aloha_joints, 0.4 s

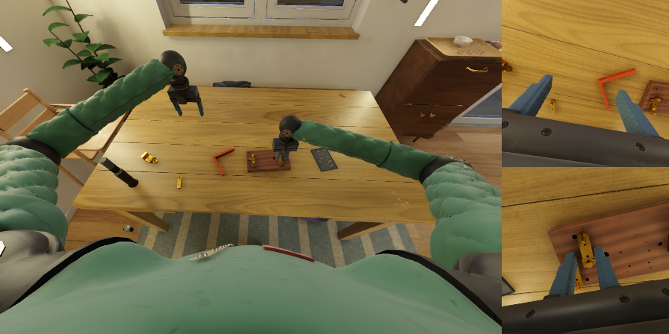R joints 52 43 -76 114 -120 88 -118, 638 -129 78, 0 1 -100, -11 99 1, 26. L joints 55 52 -56 108 71 -101 49, 744 306 250, 0 0 -100, 2 -100 0, 89. Torso joints 779. Camera 134 4 764, 54 2 -84, 4 -100 0
[0.959, 0.899, -0.969, 1.882, 1.240, -1.768, 0.854, 0.81, 0.916, 0.743, -1.331, 1.985, -2.098, 1.543, -2.063, 0.24, 0.779]

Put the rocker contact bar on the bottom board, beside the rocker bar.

[0.835, 1.022, -0.983, 2.022, 1.211, -1.663, 0.931, 0.65, 0.940, 0.896, -1.286, 2.091, -2.016, 1.555, -2.110, 0.24, 0.778]
